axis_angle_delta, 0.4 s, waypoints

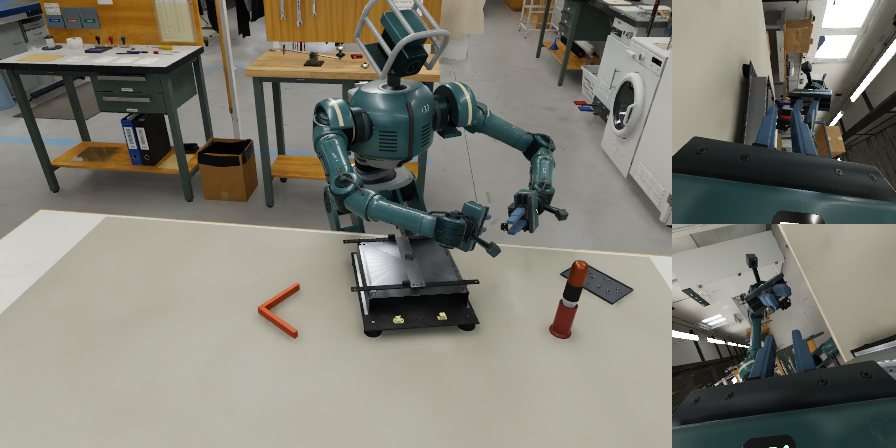R 525 14 172, -47 81 -35, 12 -34 -93, 24. L 519 114 135, 49 -87 -1, -21 -13 97, 20. Base. Camera 1363 -692 822, -80 29 -53, 36 93 -2

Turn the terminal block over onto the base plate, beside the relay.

right position: -1.7 3.7 -0.2; rotation: 0.98 -0.02 0.18 6.3
left position: -1.2 -0.6 2.1; rotation: -0.98 0.20 -0.06 20.1; gripper: 1.5
